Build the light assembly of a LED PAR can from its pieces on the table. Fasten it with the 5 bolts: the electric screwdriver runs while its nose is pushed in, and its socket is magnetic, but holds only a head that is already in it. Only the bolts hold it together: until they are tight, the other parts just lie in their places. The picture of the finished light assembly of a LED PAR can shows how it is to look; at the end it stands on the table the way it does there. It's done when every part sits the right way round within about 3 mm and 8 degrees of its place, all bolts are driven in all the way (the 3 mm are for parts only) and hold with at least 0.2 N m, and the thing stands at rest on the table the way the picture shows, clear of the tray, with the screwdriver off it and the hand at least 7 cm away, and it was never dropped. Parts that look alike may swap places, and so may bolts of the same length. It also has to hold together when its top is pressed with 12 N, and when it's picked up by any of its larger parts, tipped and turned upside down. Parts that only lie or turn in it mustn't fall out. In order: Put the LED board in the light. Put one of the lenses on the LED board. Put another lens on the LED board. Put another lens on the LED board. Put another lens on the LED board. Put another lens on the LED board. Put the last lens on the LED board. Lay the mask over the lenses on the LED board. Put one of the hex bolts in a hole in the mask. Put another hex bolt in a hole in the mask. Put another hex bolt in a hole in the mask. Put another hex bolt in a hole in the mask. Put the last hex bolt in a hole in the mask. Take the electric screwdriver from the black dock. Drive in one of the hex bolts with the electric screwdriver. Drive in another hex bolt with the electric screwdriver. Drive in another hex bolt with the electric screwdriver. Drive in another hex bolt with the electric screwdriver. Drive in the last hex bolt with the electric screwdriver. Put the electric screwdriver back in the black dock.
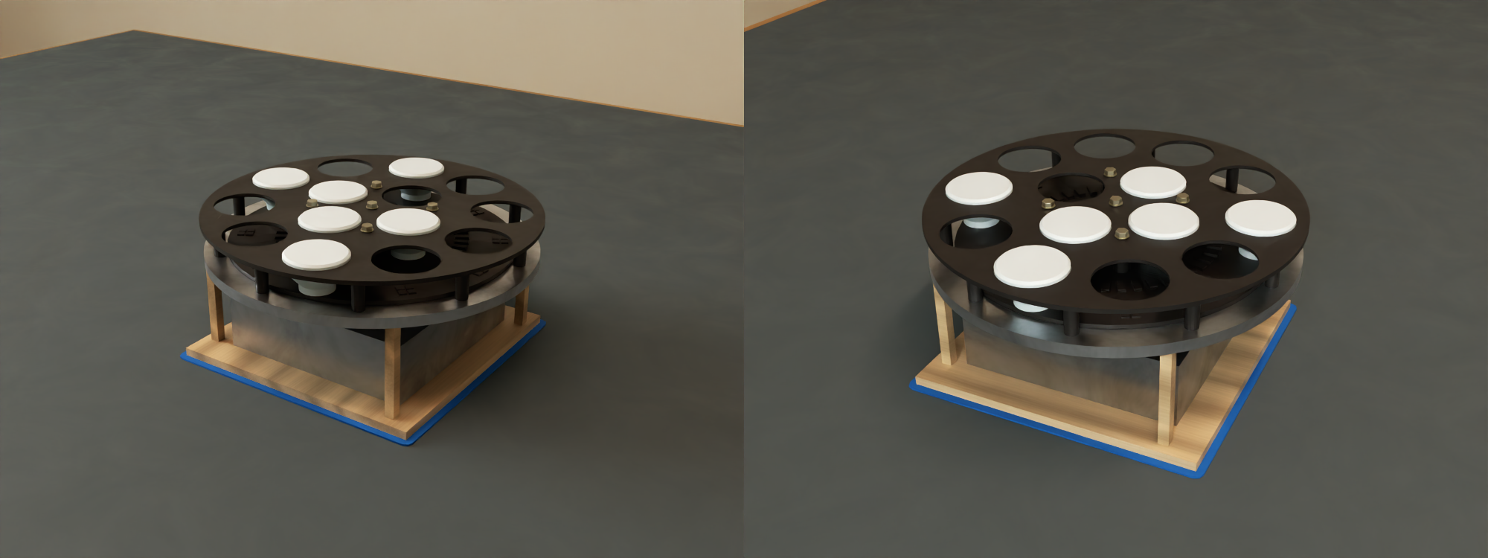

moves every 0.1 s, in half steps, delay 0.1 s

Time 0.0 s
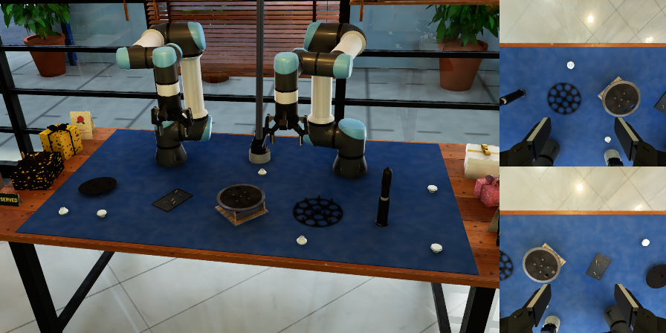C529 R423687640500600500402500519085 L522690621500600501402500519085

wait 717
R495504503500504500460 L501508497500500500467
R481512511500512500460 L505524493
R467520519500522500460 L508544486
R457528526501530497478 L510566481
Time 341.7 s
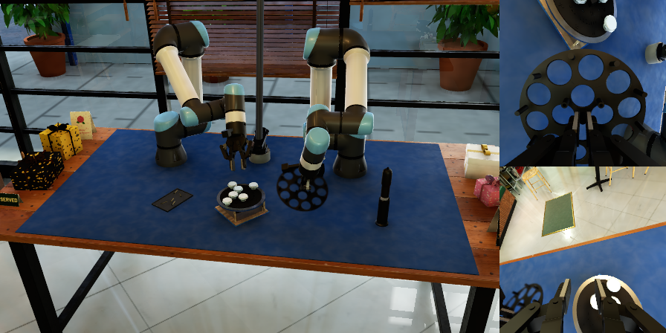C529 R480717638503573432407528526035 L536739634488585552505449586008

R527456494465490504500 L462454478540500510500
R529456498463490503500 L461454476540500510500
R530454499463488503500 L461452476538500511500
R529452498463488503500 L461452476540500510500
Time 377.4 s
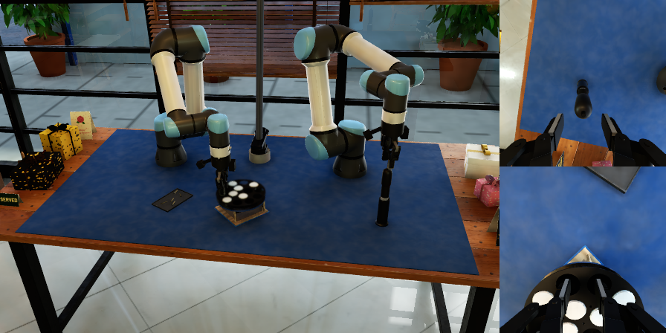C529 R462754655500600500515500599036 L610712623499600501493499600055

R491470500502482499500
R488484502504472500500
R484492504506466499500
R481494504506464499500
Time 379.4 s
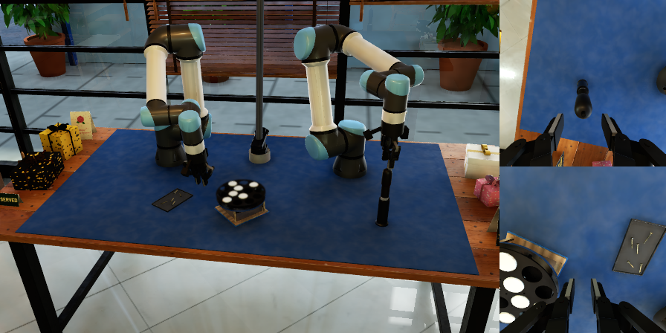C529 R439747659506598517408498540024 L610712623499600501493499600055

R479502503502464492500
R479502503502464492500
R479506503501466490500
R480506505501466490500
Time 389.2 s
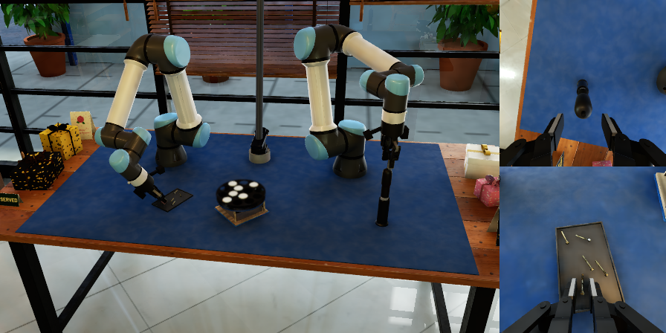C529 R397773668538585536568500427017 L610712623499600501493499600055

R500506500498500501483
hold
hold
hold
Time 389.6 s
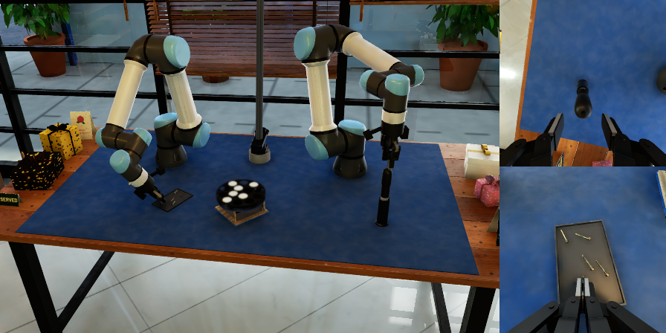C529 R397773668538586535568500427002 L610712623499600501493499600055

hold
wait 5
R500502500500500500514
R500502500500500500511
hold
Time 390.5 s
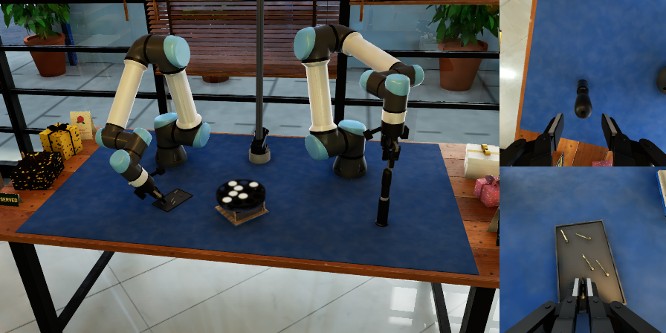C529 R397773668538586535568500427018 L610712623499600501493499600055

hold
hold
R501492502
R502476503
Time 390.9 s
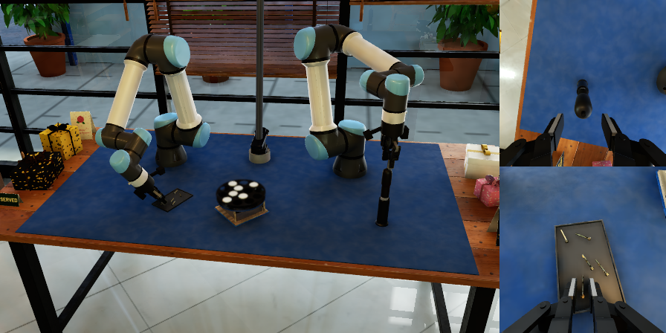C529 R397773668538586535568500427017 L610712623499600501493499600055

R501470502
R498472501
R497482499
hold
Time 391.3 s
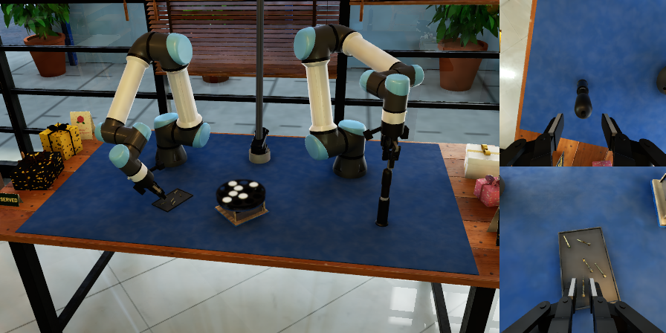C529 R397767668538586535568500427017 L610712623499600501493499600055

R500500500502500499500
hold
hold
hold
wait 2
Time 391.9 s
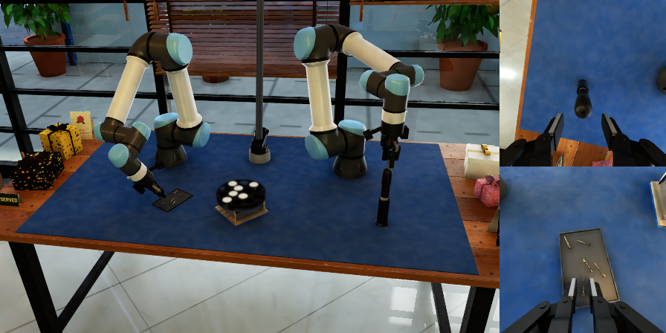C529 R397767668538585536568500427017 L610712623499600501493499600055

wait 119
R499504498
R498512497
R496520493
R496522493
R498520497500502500500
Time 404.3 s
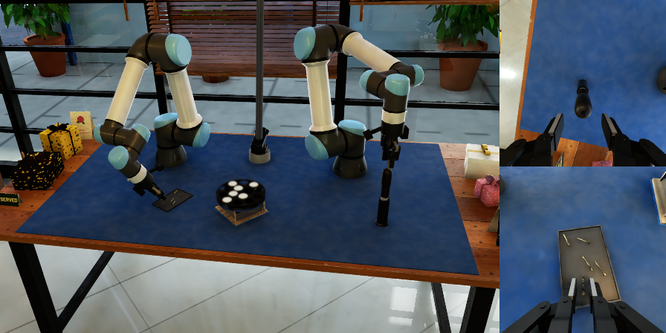C529 R397769667538585536568500427017 L610712623499600501493499600055

R499518498
R499514498
R500508500
R500504500498500501491
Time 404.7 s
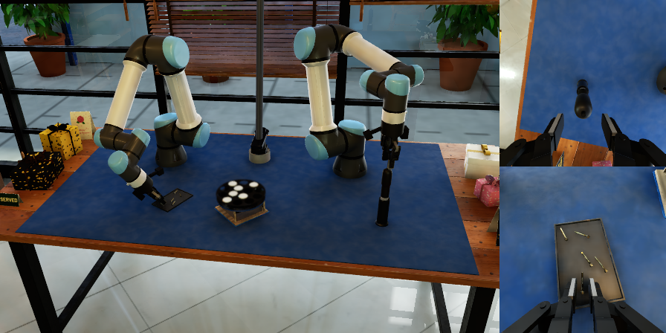C529 R397773667538585536568500426017 L610712623499600501493499600055

R500504500500500500492
R501504502500500500487
R500498500
hold
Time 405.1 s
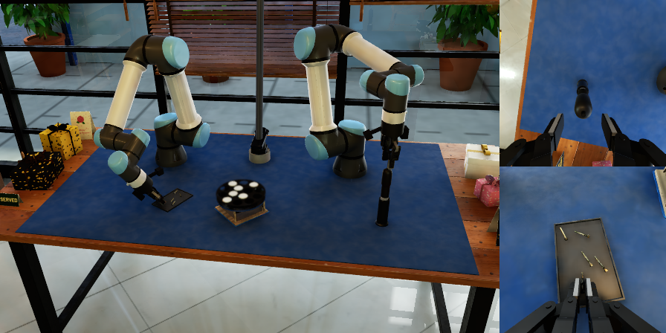C529 R397773667538585535568500426006 L610712623499600501493499600055

R501504502
hold
hold
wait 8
R499488503
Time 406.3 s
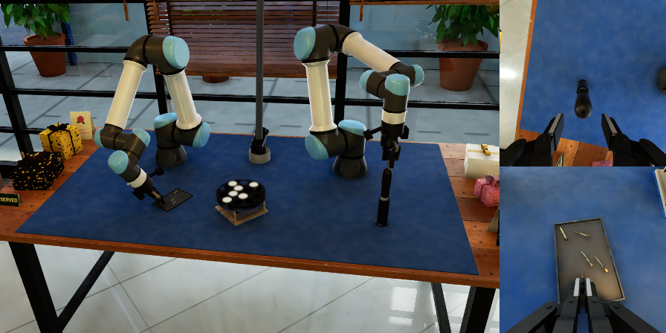C529 R397773667538585535568500426006 L610712623499600501493499600055

R499468503
R512452498494498506500
R529446495487498514500
R549448493481498520500
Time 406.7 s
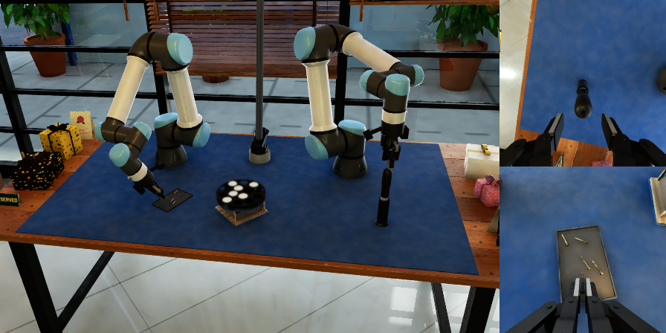C529 R399766667535588533568500427006 L610712623499600501493499600055

R566456490478498522500
R574464493474498524500
R574468493471498526500
R571468492473498525500
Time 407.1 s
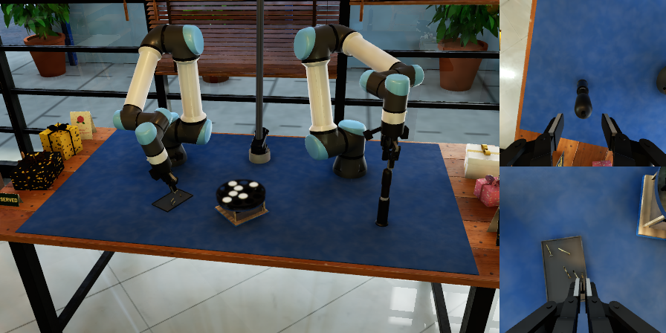C529 R415756665516598514570499428006 L610712623499600501493499600055

R572466489473498525500
R570470486473498525500
R569474484471498526500
R572478485473498525500
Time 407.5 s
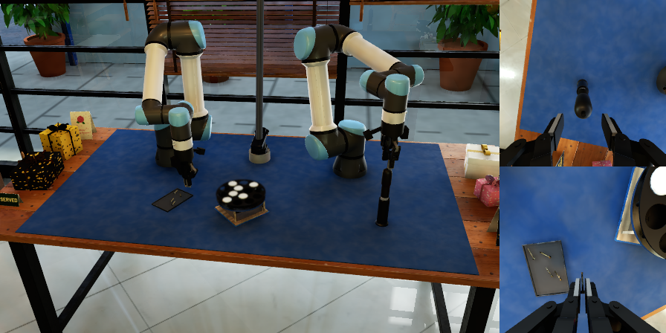C529 R430749662496600493571498429006 L610712623499600501493499600055

R574482488473498525500
R576486489474498526500
R575490490474496526500
R574494493473496525500
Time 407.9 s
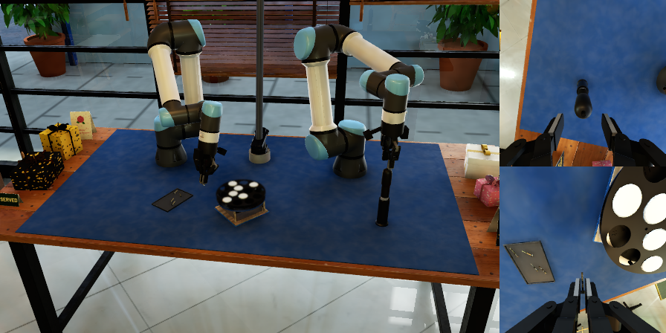C529 R447745659477594474573499431006 L610712623499600501493499600055

R571496492473498525500
R573498491472498527500
R575498490472496527500
R577498491473496525500
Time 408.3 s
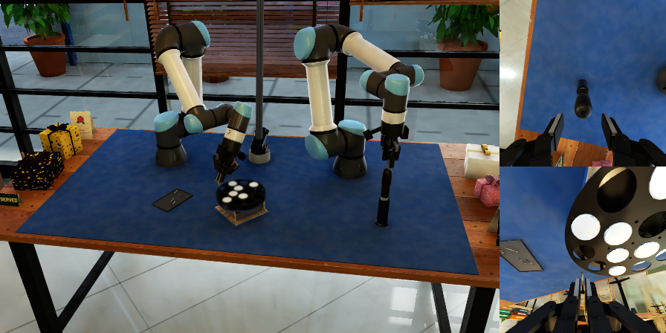C529 R463744657460580455574499433006 L610712623499600501493499600055

R577500491474498524500
R573508491474498524500
R560514492476496523500
R538522494484498516500
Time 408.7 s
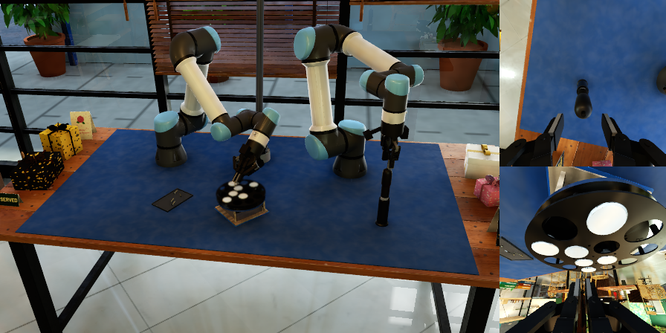C529 R477745656450564442575499434006 L610712623499600501493499600055

R517526497
R503518498
hold
R498502501
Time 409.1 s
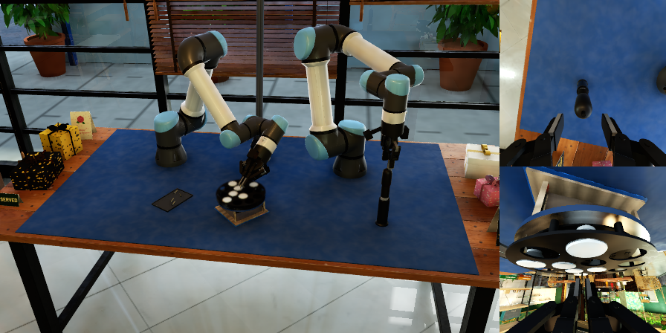C529 R481749655447559439575500434006 L610712623499600501493499600055

hold
hold
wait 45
R500500500493500499500
R502502499480500497500
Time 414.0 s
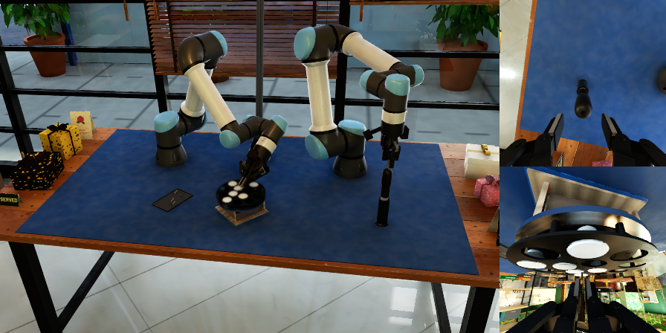C529 R481749655447558438575499434006 L610712623499600501493499600055

R501504502480498497500
R500502500488498500500
hold
hold
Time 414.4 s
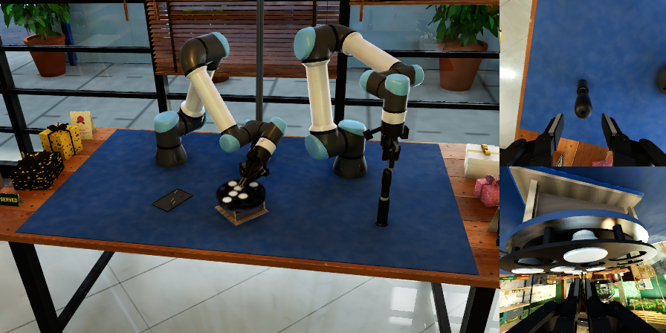C529 R481749655448552432576491435006 L610712623499600501493499600055

hold
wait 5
R500502500502502499500
R500502500504502500500
R500502500504502500500
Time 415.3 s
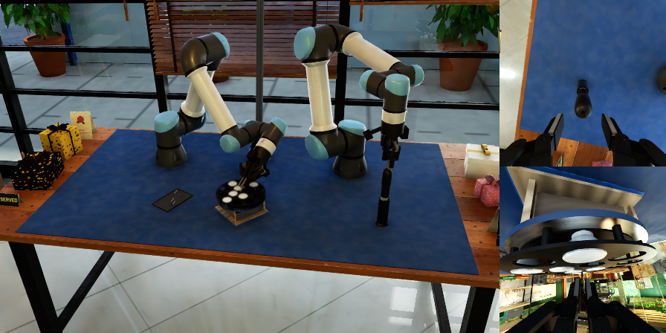C529 R481749655448553433575491435006 L610712623499600501493499600055

R498502501
R498504501
R500504500
R500506500
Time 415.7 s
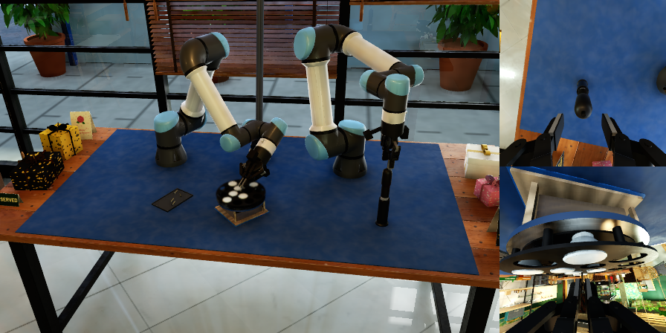C529 R481750655447554434575492434006 L610712623499600501493499600055

R500506500
hold
hold
hold
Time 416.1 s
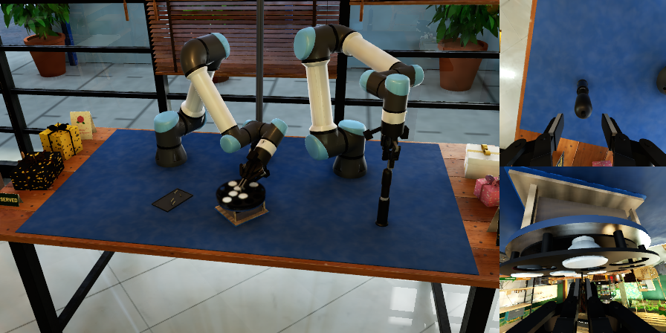C529 R481751655447553434575492434006 L610712623499600501493499600055

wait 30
R500502500
R500498500
hold
R499498503497498499500
R499498503
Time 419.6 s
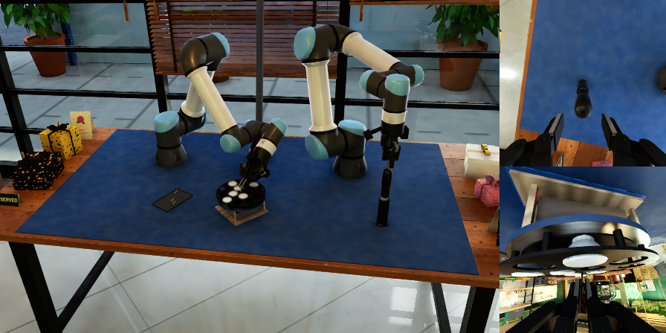C529 R481750656448553433575492434006 L610712623499600501493499600055

hold
hold
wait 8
R500500500497500499500
R500500500496500500500
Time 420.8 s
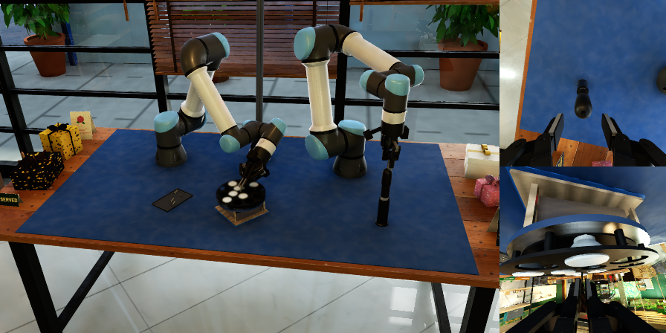C529 R481750656448553433575491435006 L610712623499600501493499600055

R500502500
R500504500
R500504500
R500504500
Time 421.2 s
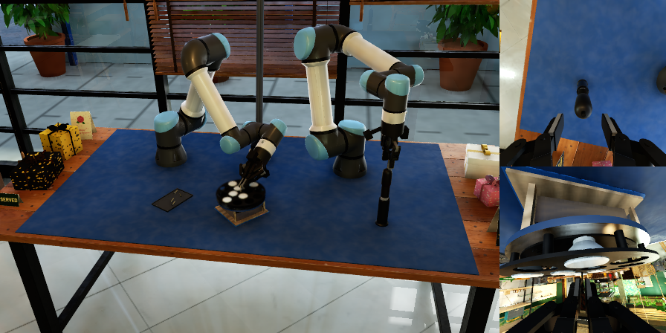C529 R481751656448552432575490435006 L610712623499600501493499600055

R500506500
hold
R500504500
hold
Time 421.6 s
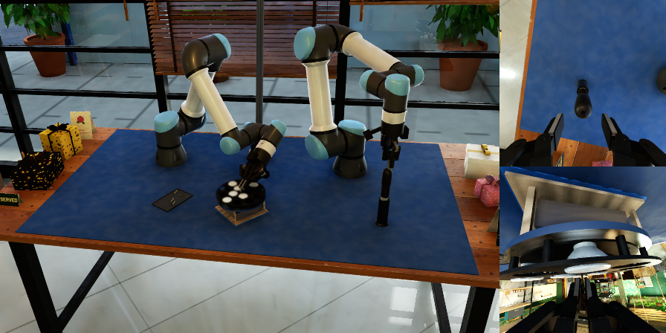C529 R481752656448552432575490435006 L610712623499600501493499600055

R500502500
hold
hold
hold
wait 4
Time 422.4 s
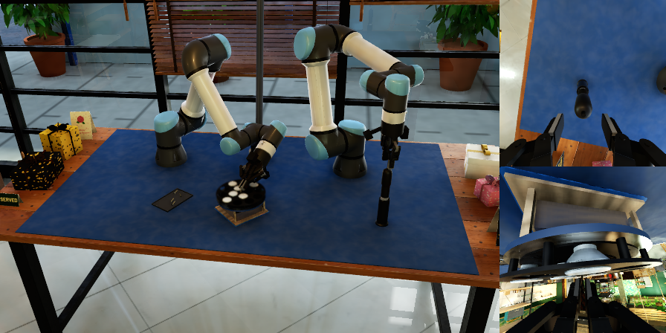C529 R481752656448552432575490435006 L610712623499600501493499600055

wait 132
R500500500500500500514
R500500500500500500509
hold
hold
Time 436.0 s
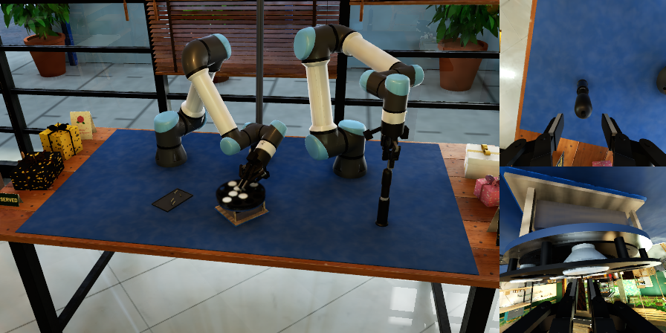C529 R481752656448552432575490435015 L610712623499600501493499600055

R500498500
R500484504
R499470507499502498500
R490470510501516497500
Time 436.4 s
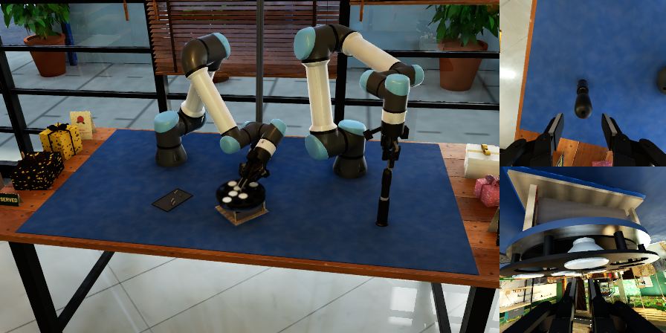C529 R481749656448552432575490435015 L610712623499600501493499600055

R475478512502530496500
R461486513502536496500
R453492515502536496500
R449496515503538498500
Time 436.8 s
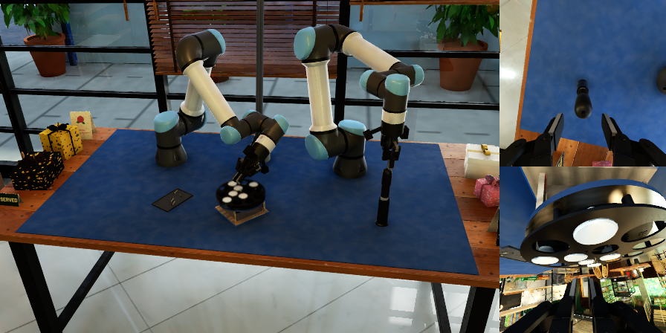C529 R473745659435554446557488419015 L610712623499600501493499600055

R451494514503540498509
R453498515502540496500
R455500514502538496500
R457502513503538498500
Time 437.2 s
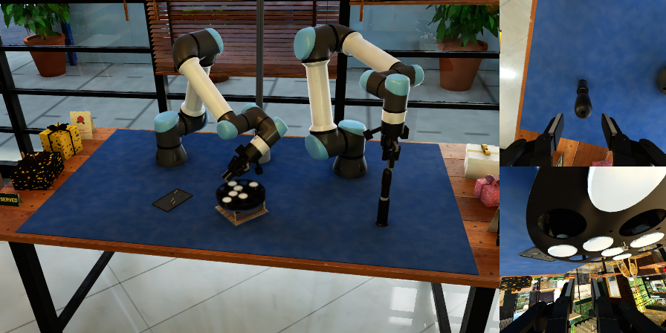C529 R463745663424556467532488406024 L610712623499600501493499600055

R459504514503540498500
R461506513502540496500
R461508513502538496500
R459508512502538496500
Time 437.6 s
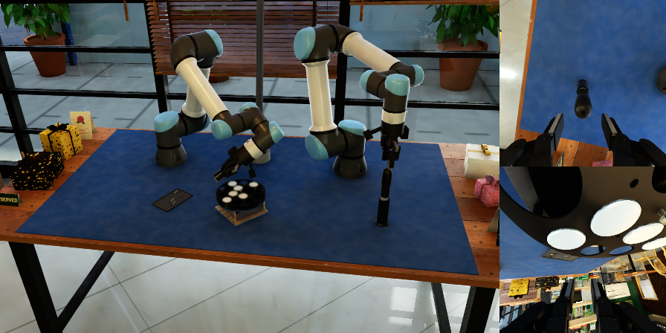C529 R454746666420559490504489401024 L610712623499600501493499600055

R458506510502538496500
R459508512502540496500
R460512515503538498500
R462514514503538498500
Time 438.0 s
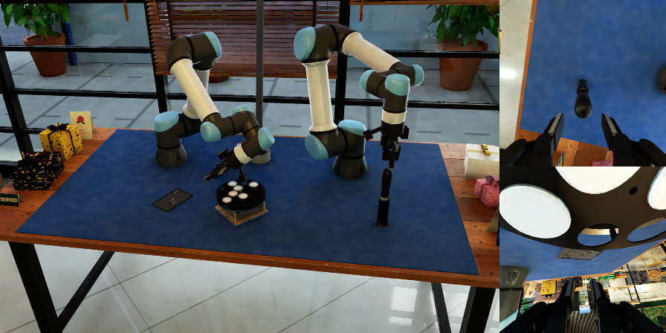C529 R446747668421561511479490403024 L610712623499600501493499600055

R462516514502538496500
R462518514501538497500
R462518514501538497500
R460518515502538496500
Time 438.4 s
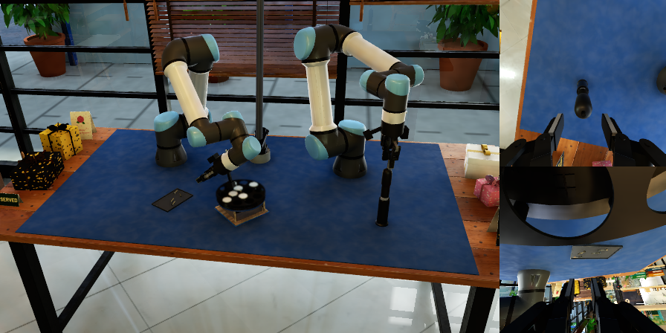C529 R437752672430562536449492414024 L610712623499600501493499600055

R459520514502536496500
R461522513502536496500
R465522511502538495500
R464522509500538496500
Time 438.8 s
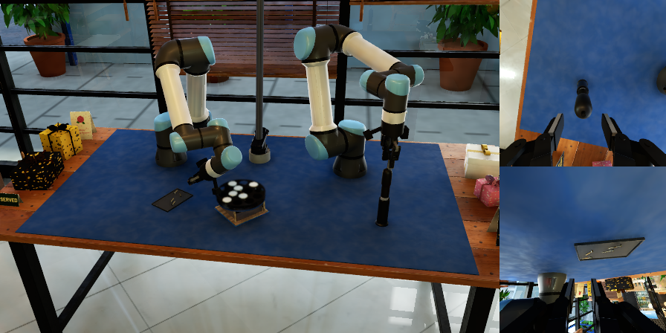C529 R428756675445563555427495432024 L610712623499600501493499600055

R464522509501536497500
R462522510502536496500
R460522511502536496500
R463522512501536497500
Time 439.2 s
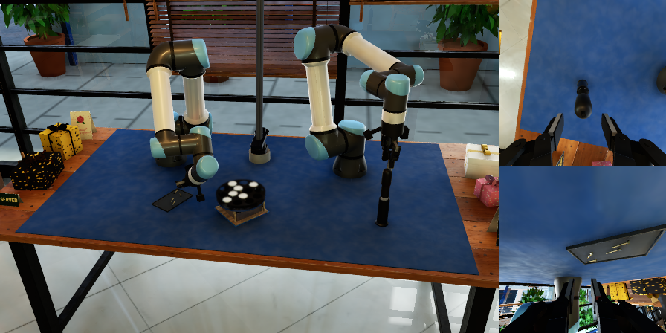C529 R420761677464564568411498455024 L610712623499600501493499600055

R471524510501532497500
R483522507501522497500
R491520505501510497500
R496512500500504500500
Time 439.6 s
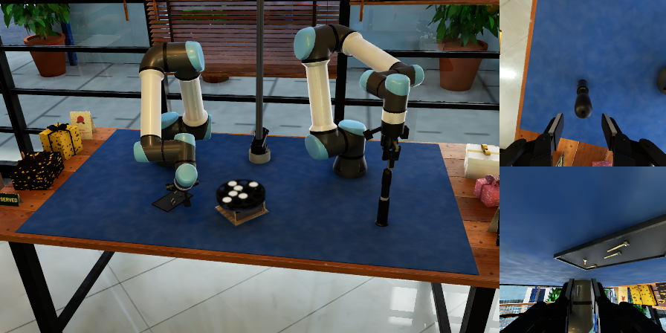C529 R416766679478564574404500471024 L610712623499600501493499600055

hold
hold
hold
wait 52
R500500500500500500493
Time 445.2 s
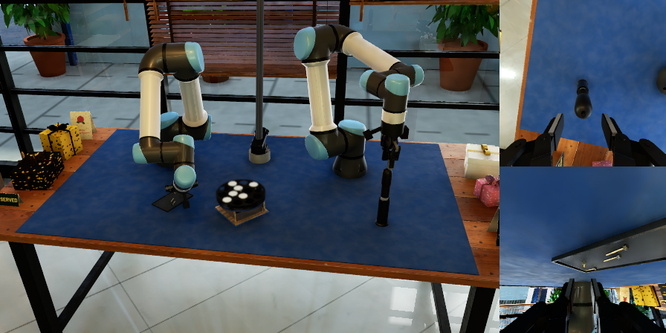C529 R415767679478564574404500471024 L610712623499600501493499600055

R498508501500498500500
R498518504500496500500
R498522504500496500500
R498522501
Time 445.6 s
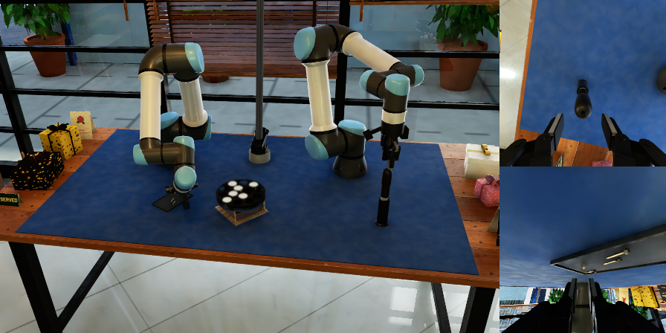C529 R415769679477563574405500470017 L610712623499600501493499600055

R498520501
R498516501
R499510498
R500504500500498500483
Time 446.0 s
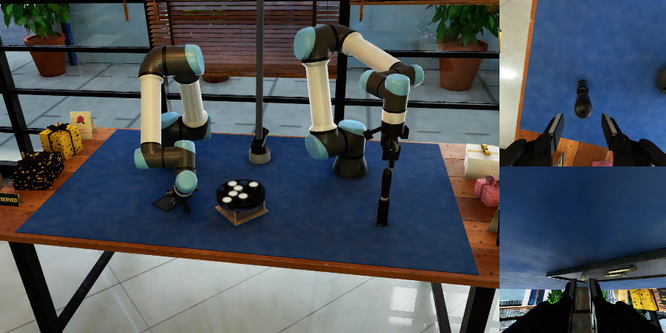C529 R415773679476563573405500469017 L610712623499600501493499600055

hold
hold
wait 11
R499498498
R497482499
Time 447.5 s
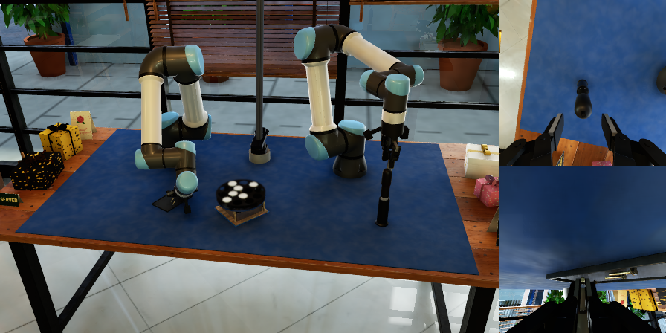C529 R415773679475563573405500468006 L610712623499600501493499600055

R500462500497500499500
R515450494487502498500
R531448489479504496500
R544452484474504494500
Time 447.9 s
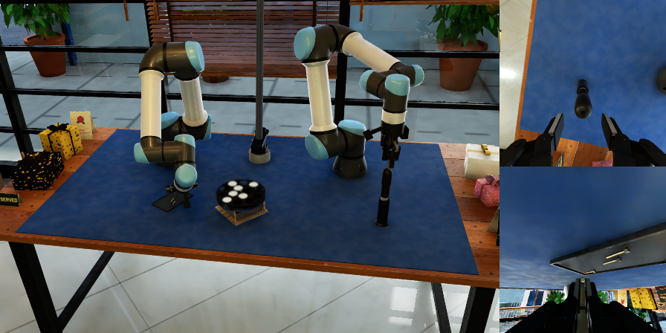C529 R417765678477568569405499469006 L610712623499600501493499600055

R554458481468504493500
R557464479464506493500
R557466479463506491500
R558466476463506491500
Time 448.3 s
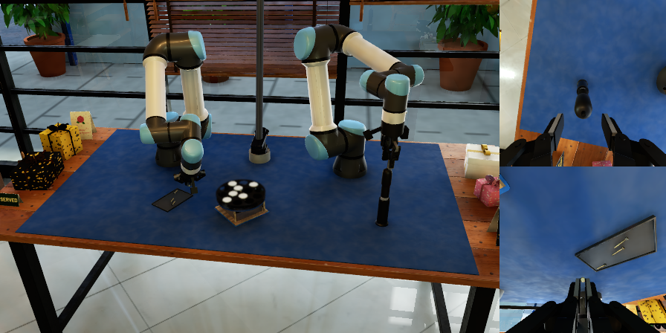C529 R427757675482582554404496472006 L610712623499600501493499600055

R559464474463506491500
R559468474463504491500
R561472474461504492500
R563476478461506492500
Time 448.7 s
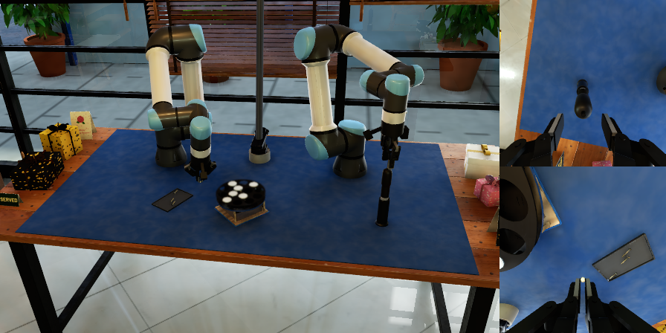C529 R440749669488595529403495477006 L610712623499600501493499600055

R564478480463506491500
R565482477463504491500
R565486477461504492500
R562492476461506492500
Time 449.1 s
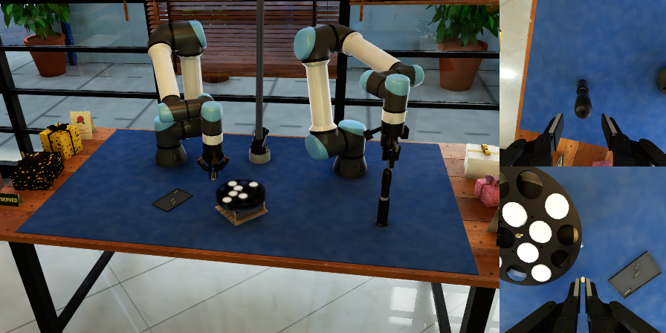C529 R455744664495600499402495483006 L610712623499600501493499600055

R561496474461506492500
R563498474463504491500
R566498474463504491500
R570500474461504492500
